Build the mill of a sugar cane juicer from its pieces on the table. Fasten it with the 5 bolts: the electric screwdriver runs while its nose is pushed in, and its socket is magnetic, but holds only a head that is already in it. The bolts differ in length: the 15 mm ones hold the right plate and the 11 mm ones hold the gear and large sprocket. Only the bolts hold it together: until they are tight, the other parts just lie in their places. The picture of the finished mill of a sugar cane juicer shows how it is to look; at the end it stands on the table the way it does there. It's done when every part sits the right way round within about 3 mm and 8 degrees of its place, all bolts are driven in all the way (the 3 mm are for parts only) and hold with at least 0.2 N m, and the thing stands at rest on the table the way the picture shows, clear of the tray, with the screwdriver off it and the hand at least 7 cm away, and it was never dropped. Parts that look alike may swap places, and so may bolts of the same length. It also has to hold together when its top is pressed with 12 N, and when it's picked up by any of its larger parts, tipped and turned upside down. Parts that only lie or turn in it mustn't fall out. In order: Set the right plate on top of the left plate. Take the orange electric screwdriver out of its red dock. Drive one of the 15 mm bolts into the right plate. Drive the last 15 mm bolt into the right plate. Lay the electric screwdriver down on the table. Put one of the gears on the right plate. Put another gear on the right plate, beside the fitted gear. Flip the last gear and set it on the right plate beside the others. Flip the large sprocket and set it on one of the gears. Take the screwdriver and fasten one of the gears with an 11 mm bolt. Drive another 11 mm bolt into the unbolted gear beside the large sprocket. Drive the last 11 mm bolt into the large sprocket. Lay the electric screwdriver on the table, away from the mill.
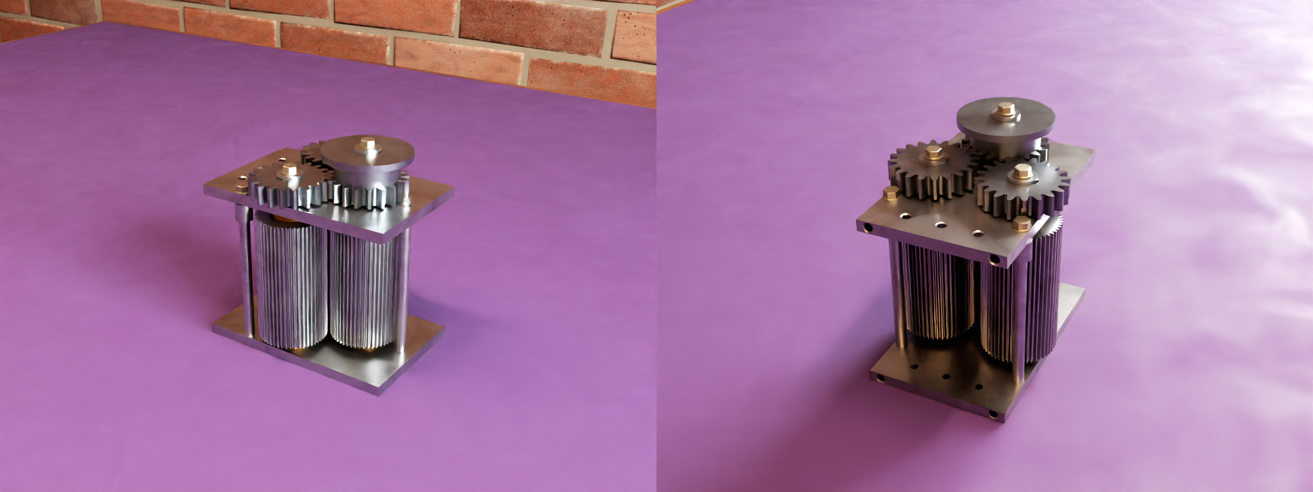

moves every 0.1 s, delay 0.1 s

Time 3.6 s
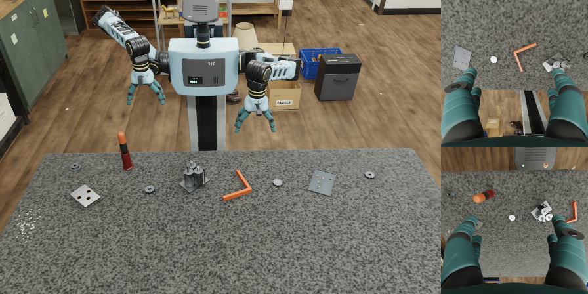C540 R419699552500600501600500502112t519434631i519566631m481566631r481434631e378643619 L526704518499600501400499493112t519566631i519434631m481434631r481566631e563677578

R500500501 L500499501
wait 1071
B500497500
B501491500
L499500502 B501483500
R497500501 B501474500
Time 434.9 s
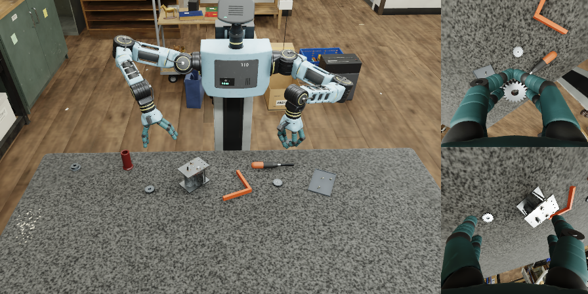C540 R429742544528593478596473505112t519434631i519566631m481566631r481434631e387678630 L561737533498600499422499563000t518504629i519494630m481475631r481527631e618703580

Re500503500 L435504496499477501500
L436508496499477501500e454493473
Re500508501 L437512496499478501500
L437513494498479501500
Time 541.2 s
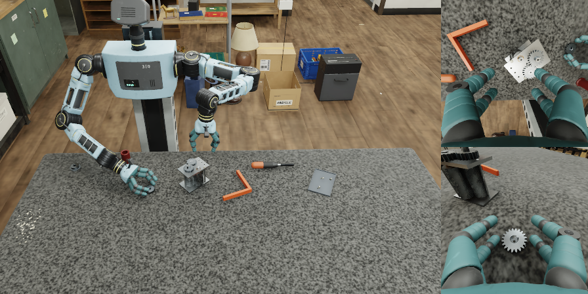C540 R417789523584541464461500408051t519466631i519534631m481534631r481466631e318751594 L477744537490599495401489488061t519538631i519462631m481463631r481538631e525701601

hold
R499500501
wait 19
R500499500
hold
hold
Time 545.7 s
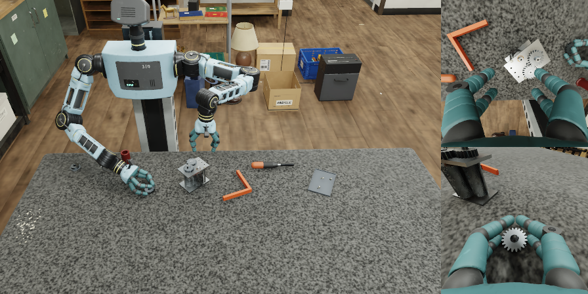C540 R417790523584541464461499408000t519493631i519509631m481529631r481470631e318751594 L477744537490599495401489488061t519538631i519462631m481463631r481538631e525701601

Rt500507496i500489494m500486497r500513497
Rt500515491i500477486m500473491r500527492
Rt500522486i500468477m500462483r500538484
Rt500522486i500468477m500462482r500537483
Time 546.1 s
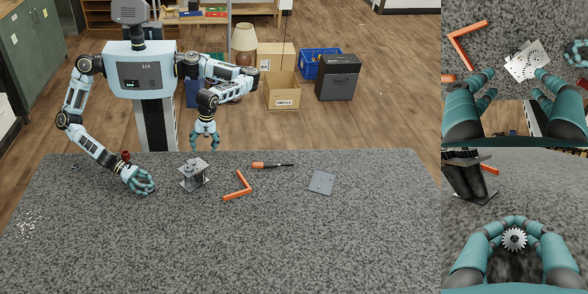C540 R417790523584541464461499408000t519495630i519506630m481527631r481473631e318751594 L477744537490599495401489488061t519538631i519462631m481463631r481538631e525701601

Rm500462482
hold
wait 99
R499499501
R500497501
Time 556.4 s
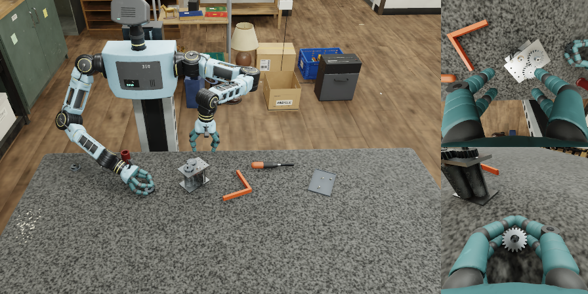C540 R417790523584541464461499408000t519496629i519506630m481527631r481474631e318751594 L477744537490599495401489488061t519538631i519462631m481463631r481538631e525701601

R500494501r500536483
R500490500
R499486501 L499499500i500501500
R498481501501501499500 L498500498499501501500
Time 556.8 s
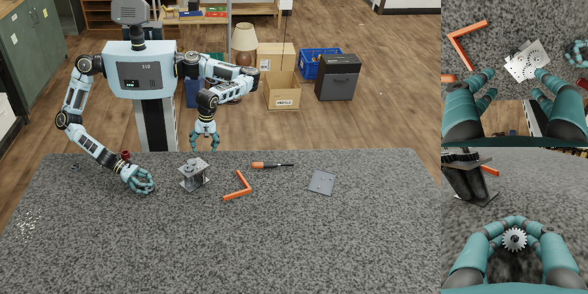C540 R417787523584542464461500408000t519496629i519506630m481526631r481474631e317751594 L477744537490599495401489488061t519538631i519462631m481463631r481538631e525701601

R498477502502502498500 L496501494498502503500t500499500
R498475501506503497500 L492503489496503505500e498499496
R498476501509504495500 L488505484494505506500i500501500r500499500
R496477500512505493500 L484507479492507508500
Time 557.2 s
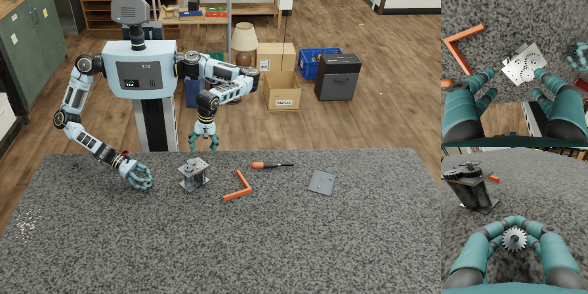C540 R417780524584541464459504409000t519496629i519506630m481526631r481474631e316750594 L476745534486599493402485491059t519538631i519462631m481463631r481538631e525701601

R495477500514506492500 L480509475490509510500t500499500m500501500
R493476499515507491500 L476511474488510513500
R492475499516507490500 L472512475487512514500i500501500
R492475499516507490500 L471512477486512514500
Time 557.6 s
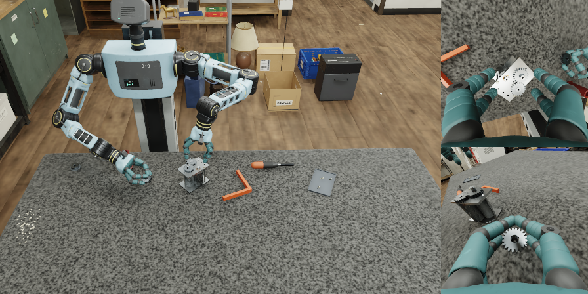C540 R416772524585540465454523414000t519496629i519506630m481526631r481474631e315749594 L469748525473595484404473503058t519537631i519463631m481463631r481537631e523703598

R492475498517507490500 L470510479485512514500t500499500i500501500r500499500
R492475499517506490500 L469509482485512515500
R491475499517506489500 L467508486484512515500t500498500i500503500m500503500r500497500
R490474500517506489500 L467507489484511515500t500499500i500501500m500501500r500499500
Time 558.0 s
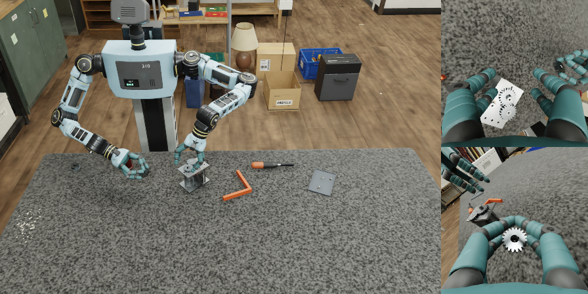C540 R414763523586537466451545425000t519496629i519506630m481526631r481474631e313748594 L458752518455586475411460522056t519536631i519464631m481464631r481536631e522707597

R490474500517506489500 L466505492484510515500
R491474501517506490500 L465504495484510515500
R491475501517506490500 L465503499483509515500e499511503
R491475502517505490500 L467501503483508515500
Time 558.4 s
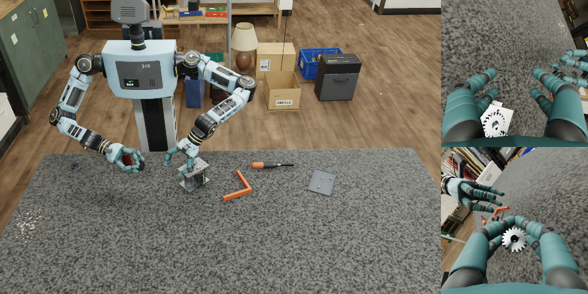C540 R411754523588533467453565440000t519496629i519506630m481526631r481474631e311747595 L446754514438572467422452541055t519535631i519465631m481465631r481535631e521711597

R490475502518505490500 L469499506482507515500t500499500i500501500m500501500r500499500
R491473504518504490500 L470497508482506516500
R491474504517504490500 L471496510482505516500
R491475504516503490500 L472495512482503516500
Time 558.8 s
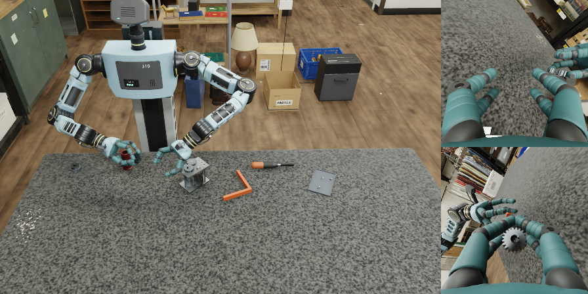C540 R408743524590529468459582460000t519496629i519506630m481526631r481474631e309746595 L434753515423549459437450559053t519535631i519465631m481465631r481535631e521716600

R491479504515503491500 L474495514482502515500
R491481504514502493500 L477494516482500515500
R493484504512502494500 L479492518482499515500
R494486503510501495500 L481491520482497515500
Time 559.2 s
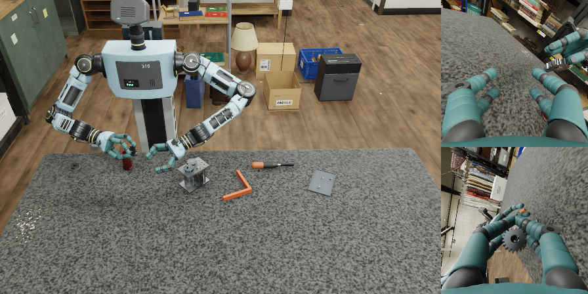C540 R405736525592526470466591476000t519496629i519506630m481526631r481474631e307745595 L426751520416526452446453570053t519534631i519465631m481465631r481535631e520724605

R496489502507501496500 L482490523482495515500
R496492502505500497500 L484489526482493514500
R497494502 L487490527482491514500
L490491528483489513500
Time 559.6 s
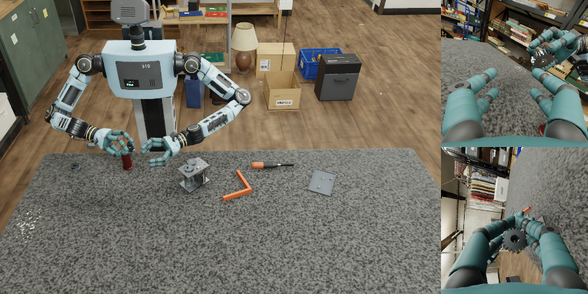C540 R404733525593525472469594483000t519496629i519506630m481526631r481474631e307744595 L420747526417505445448459575053t519534631i519465631m481465631r481535631e517735613

L492493529484487513500
L494493529485485512500
L495493528486484511500
L494493525487484509500e422523563
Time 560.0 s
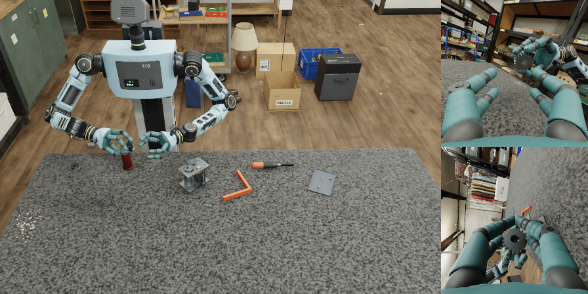C540 R404733526593525472470594483000t519496629i519506630m481526631r481474631e307744595 L418744535426483434442465574053t519534631i519465631m481465631r481535631e500753635

Re498498498 L492493517490486508500
L488492503493490505500
L486492491
L488493488
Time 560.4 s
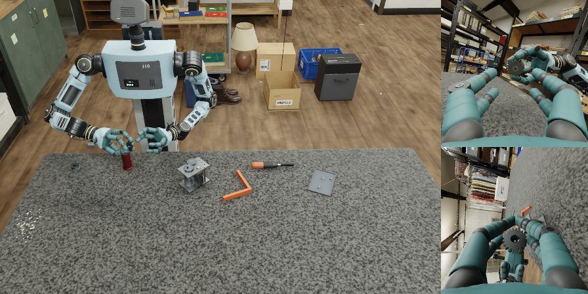C540 R403733526593525472470594483000t519496629i519506630m481526631r481474631e306744594 L414741538439470427434468568053t519534631i519465631m481465631r481535631e475760651

L492494490
hold
hold
hold
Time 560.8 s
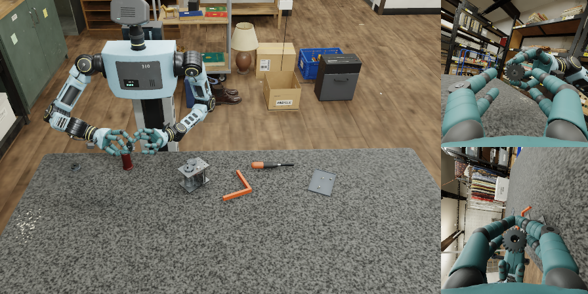C540 R404733526593525472470594483000t519496629i519506630m481526631r481474631e306744594 L412740536440469427434468568053t519534631i519465631m481465631r481535631e474761648

hold
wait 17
L500499500
L498499499
L497498497
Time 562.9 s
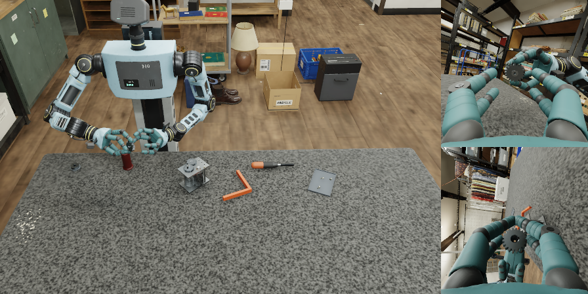C540 R404733526593525472470594483000t519496629i519506630m481526631r481474631e306744594 L412739535439469427434468568053t519534631i519465631m481465631r481535631e475761648

L494497494499501500500
L492495491
L489495488
L488494487499500500500
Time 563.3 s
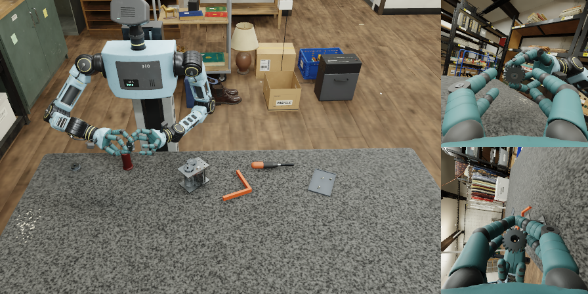C540 R404733526593525472470594483000t519496629i519506630m481526631r481474631e306744594 L409738532439469427434469569053t519534631i519465631m481465631r481535631e474763643

L489494488
L492495491
L495496494
L497498496
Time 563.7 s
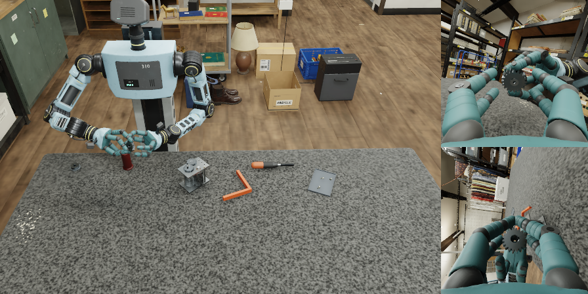C540 R403733526593525472470594483000t519496629i519506630m481526631r481474631e306744594 L406737529439468428434469569053t519534631i519465631m481465631r481535631e473764638

L498498497
L499499498
L500499499
hold
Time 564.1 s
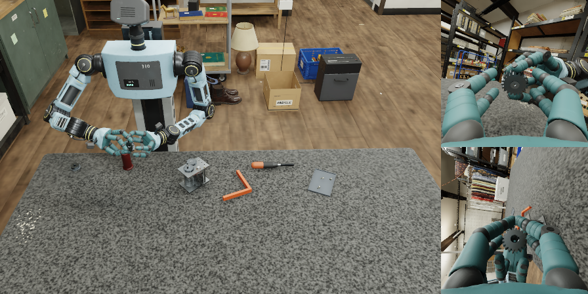C540 R404733526593525472470594483000t519496629i519506630m481526631r481474631e306744594 L405736527439468428434469569053t519534631i519465631m481465631r481535631e473764636

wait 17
L500499502
Lt500495500i500505500m500505500r500495500
hold
Lt500495500i500505500m500505500r500495500
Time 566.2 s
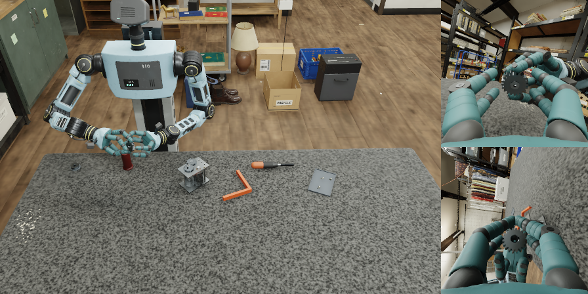C540 R404733526593525472470594483000t519496629i519506630m481526631r481474631e306744594 L405736527439468428434469569049t519532631i519467631m481467631r481533631e474764636

Lt500495500i500505500m500505500r500495500
Lt500494500i500505500m500505500r500495500
Lt500494500i500505500r500495500
Lt500494500i500506500m500505500r500495500
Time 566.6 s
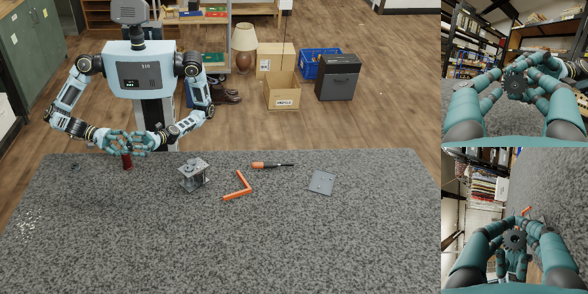C540 R404733526593525472470594483000t519496629i519506630m481526631r481474631e306744594 L405736527439468428434469569037t519526631i519473631m481473631r481527631e474764636

Lt500494500i500506500m500505500r500495500
Lt500494500i500506500r500495500
Lt500499499i500506500m500504500r500495500
Lt500496498i500504498m500503499r500497499
Lt500486495i500518493m500518494r500482494
Lt500477491i500531485m500531486r500469486
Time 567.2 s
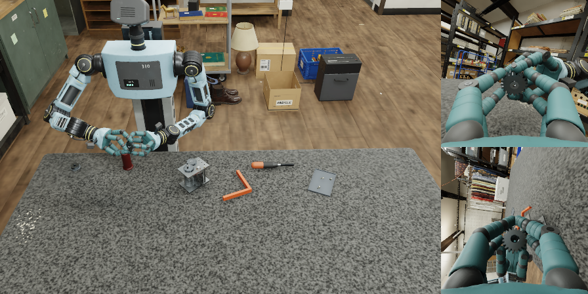C540 R404733526593525472470594483000t519496629i519506630m481526631r481474631e306744594 L405736527439468428434469569027t519521631i519479632m481477631r481522631e474764636

Lt500475488i500536480m500534481r500464480
L501500502m500531483r500468482
hold
hold
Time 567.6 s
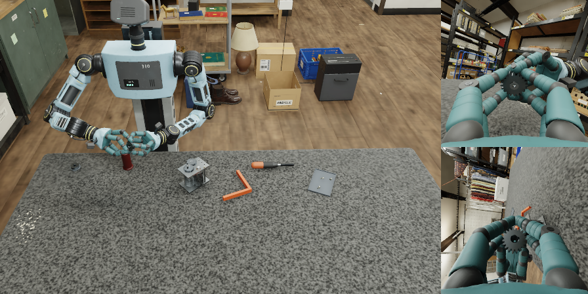C540 R404733526592525472469594484000t519496629i519506630m481526631r481474631e306744594 L405736527439468428434470569019t519517630i519482630m481482630r481518630e474764636

R500499501500500499500
hold
hold
hold
hold
Lt499478490
hold
hold
hold
Li500535480
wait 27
Li500535479
hold
hold
Li500534480
hold
hold
Li500535480
hold
hold
hold
hold
hold
hold
hold
hold
hold
hold
hold
hold
hold
hold
hold
hold
hold
Li500535479
hold
hold
hold
hold
hold
hold
hold
hold
hold
hold
Rt500514491i500475483m500468486r500531487
Rt500494499i500499496m500486496r500514496
Rt500476502i500523501m500504500r500496500
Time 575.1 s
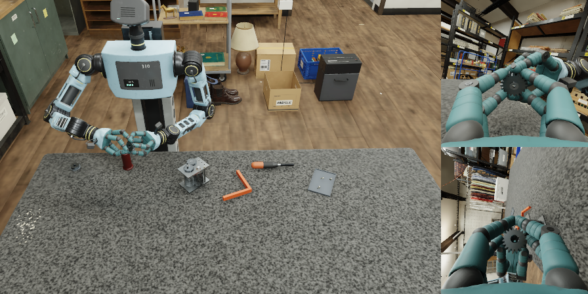C540 R404733526592525472469594484000t519496629i519506630m481526631r481474631e306744594 L405736527439468428434470569019t519517630i519482630m481482630r481518630e474764636

Rt500472502i500529502m500508500r500491500 Lt499479490
Rt500476501m500509500r500490500
Rt500488500m500507500r500492500 L500499501
Rt500495500m500503500r500497500
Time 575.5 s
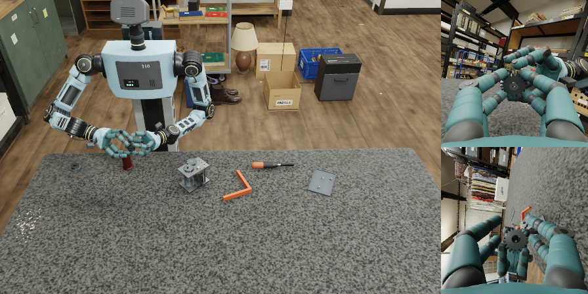C540 R404733526593525472470594484043t519470631i519529631m481533631r481467631e306744594 L405736528439468428434470569018t519516629i519482630m481483629r481518630e473764636

Ri500503500m500500501
Rm500499500r500501500
R500499501
R498499502i500501500
R495498502t500499500i500501500r500499500
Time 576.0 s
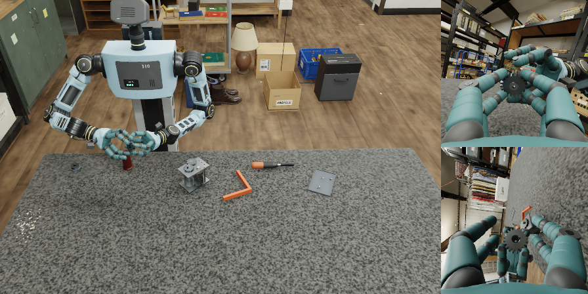C540 R403733526593525472470594484054t519465631i519535631m481535631r481465631e306744595 L405736527439468428434469569018t519516629i519482630m481483629r481518630e473764636

R488497505r500499500
R481494508t500499500i500501500m500501500
R472492511500500501500i500501500
R463490513500500502500t500499500
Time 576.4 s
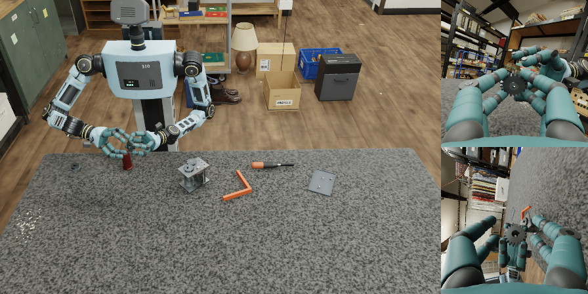C540 R398731527593525471470594484055t519464631i519535631m481536631r481464631e302742598 L405736527439468428434469569018t519516629i519482630m481483629r481518630e473764636

R457495512500499507500i500501500m500501500 L500498501500501499500t499480491
R454501509501499513500t500499500i500501500m500501500r500499500 L500497501499501499500
R455508504501499519500 L500495500497503498500
R458513500502500521500t500499500i500502500m500501500 L499493499495505497500
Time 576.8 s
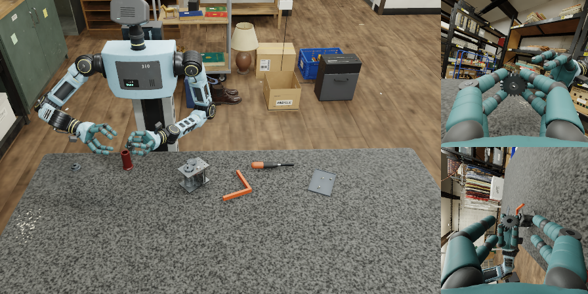C540 R382731530589536472459590484057t519463631i519536631m481536631r481464631e292735603 L405736528437468429435471570018t519516629i519482630m481483629r481518630e475764635

R458514497502500522500m500501500r500499500 L499491499494508495500
R458514494503501523500t500499500m500502500r500499500 L498490501493511493500
R456513493504502523500m500501500 L497490503492514492500
R456512493505503523500r500499500 L496491505491516490500
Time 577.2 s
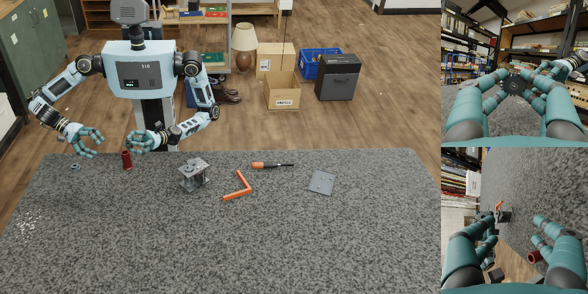C540 R370736529579555472440579486059t519463631i519538631m481537631r481463631e288729604 L404733527429468437440479578018t519516629i519482630m481483629r481518630e479763630

R454510493505504522500 L496494506490516489500e526489470
R453507493505505522500 L496496506491516488500
R452505491505506522500 L496498507492516488500
R451503490506506522500 L496501508493517487500
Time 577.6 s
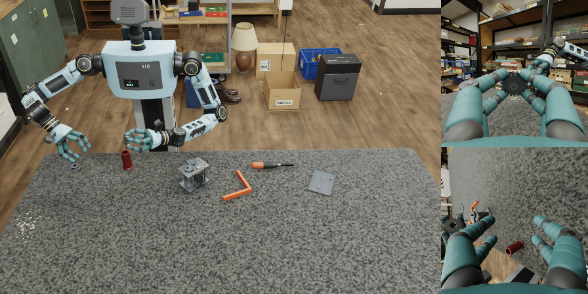C540 R352741525558577473419559495059t519462631i519538631m481538631r481462631e284721602 L401731530414473457456497590018t519516629i519482630m481483629r481518630e490758618

R452503490506507520500 L496504509493516486500
R455502491506507518500 L498506509494515485500
R462501494505507515500 L498508509495515484500
R469500497505506513500 L499508510495514483500
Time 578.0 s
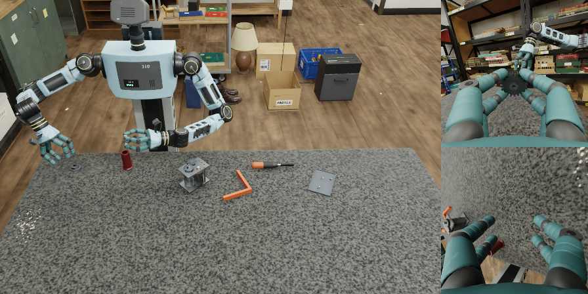C540 R337742522541588475410543504059t519462631i519538631m481538631r481462631e284718600 L400733533405484473472508596018t519515629i519482630m481483629r481518630e495755612

R477499498503505510500 L500510509496514483500
R485498499502503507500 L500513509496513482500
R492499500501502504500 L501515508497512481500
L501516506497511481500
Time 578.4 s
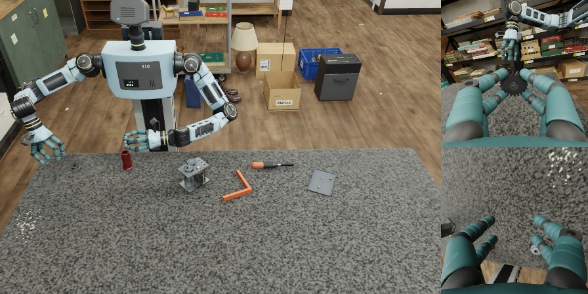C540 R329742521529593476406532510059t519462631i519538631m481538631r481462631e284716598 L399738536401506491492517598017t519515629i519482630m481483629r481518630e501747602

L503517505497510480500
L503518506497509480500
L505518506498508479500t500481492
L506518505498507479500
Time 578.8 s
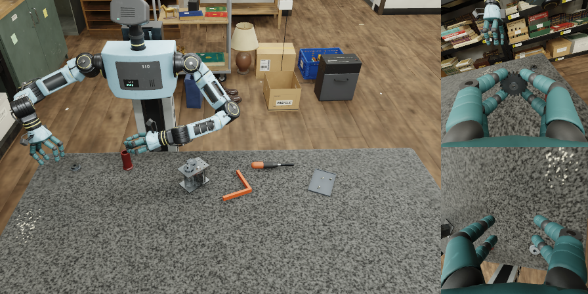C540 R329742521529593476406532510059t519462631i519538631m481538631r481462631e284716598 L400744538403526500506520598017t519515629i519482630m481483629r481518630e503743597

L507518505499506478500
L508520505499506478500
L509520505499505478500
L509520503499504478500t498482492
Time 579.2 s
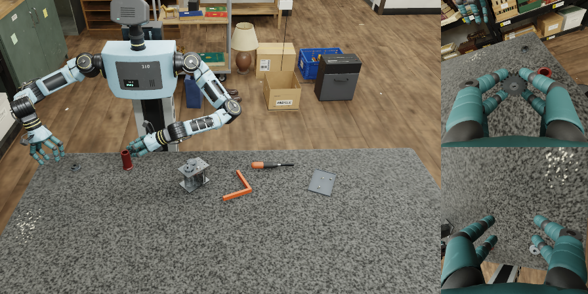C540 R329742521529593476406532510059t519462631i519538631m481538631r481462631e284716598 L403752540413549507518518597015t520514629i519483630m481483629r481518630e504737592

L509520502498503478500
L509519501498502478500m501530484r501468482
L510519502498501478500i501534479m501530484r501468482
L512518502499500478500i501534479m501530484r501468482
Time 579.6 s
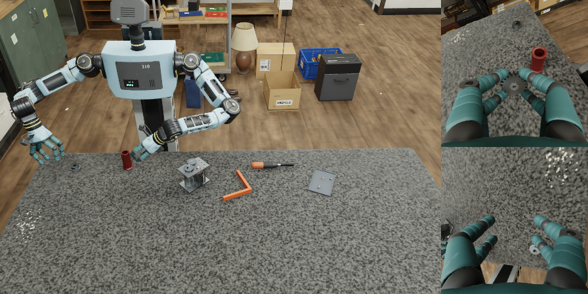C540 R329742521529593476406532510059t519462631i519538631m481538631r481462631e284716598 L406759540428569508525514596015t520514629i519483630m481483629r481518630e503733587

L513517502499499478500i501533480m501530484r501468482
L512517502499499478500i501533480m501530484r501468482e492488485
L512518501498498478500i501533480m501530484r501468482
L512519501498498477500i501533480m501530484r501468482
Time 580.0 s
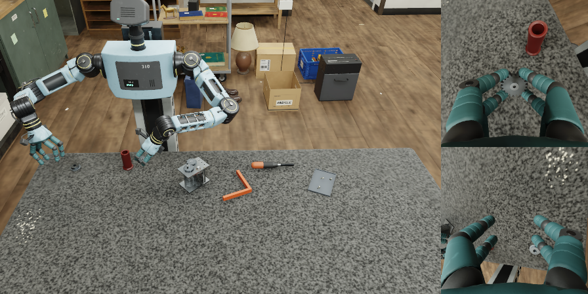C540 R329742521529593476406532510059t519462631i519538631m481538631r481462631e284716598 L411767540451587507528508596014t520514629i519483629m481483629r481518630e500729581

L513519501498497478500t497483492i501533480m501530484r501468482
L512517501498496478500t498481490i500531482m500530483
L513517501498495478500t498483491i500530483
L512518502498495479500r500466481
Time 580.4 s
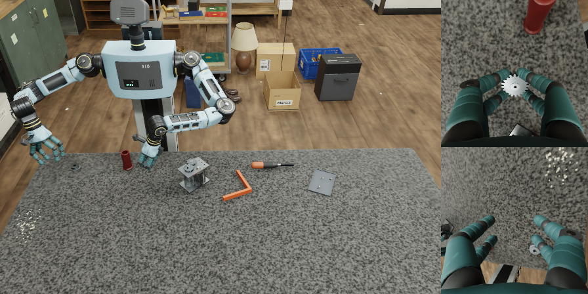C540 R329742521529593476406532510059t519462631i519538631m481538631r481462631e284716598 L416774540475597504525503597009t521510628i519485629m481484629r481520630e496727577

L512519502498495480500t498485492
L511520502498496482500
L509521502498497487500
L506522502499498491500
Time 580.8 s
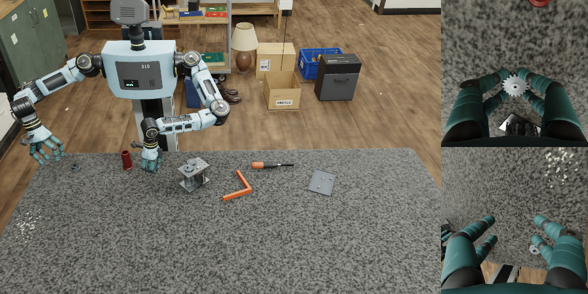C540 R329742521529593476406532510059t519462631i519538631m481538631r481462631e284716598 L420780541494600501521500598009t521510628i519485629m481485629r481520630e492727575

L504521502
L502517502
L501513501
L501509501
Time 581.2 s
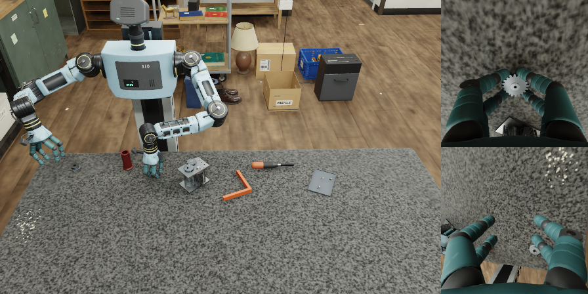C540 R329742521529593476406532510059t519462631i519538631m481538631r481462631e284716598 L421787541500600501519499598009t521510628i519485629m481485629r481520630e490729574

L501505501
hold
L500500501t498486493
hold
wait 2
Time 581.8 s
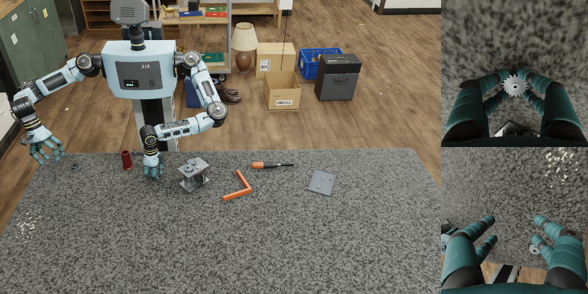C540 R329742521529593476406532510059t519462631i519538631m481538631r481462631e284716598 L421789541500600501519499598009t521510628i519485629m481485629r481520630e490730575

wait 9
L501500501
hold
L501501500
L500503500
L500504501
L500504501
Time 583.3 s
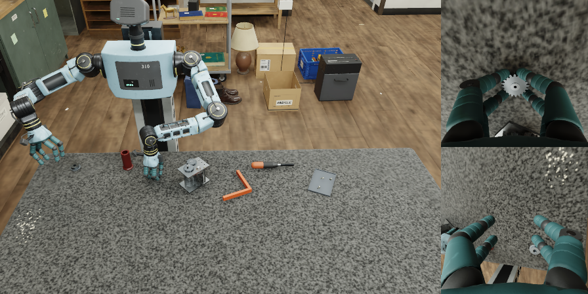C540 R329742521529593476406532510059t519462631i519538631m481538631r481462631e284716598 L421790541500600501519499598009t521510628i519485629m481485629r481520630e490730575

hold
L500501501
hold
hold
hold
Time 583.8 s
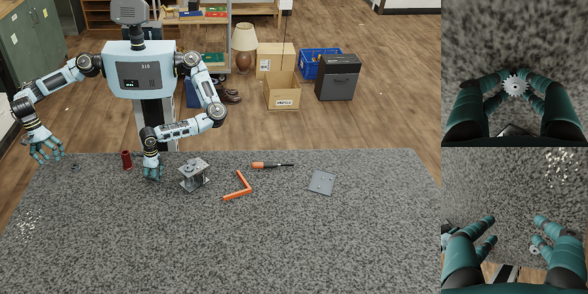C540 R329742521529593476406532510059t519462631i519538631m481538631r481462631e284716598 L421791541500600501519499598009t521510628i519485629m481485629r481520630e489730575

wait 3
Lt499492496i500519491m500519491r500478490
Lt500499500i500503499m500503499r500496499
Lt500502500i500498500m500498500r500502500
Lt500503500i500497500m500496500r500503500
Lt499510500i500493500m500491500r500507500
Lt498518502i500487501m500486501r500512500
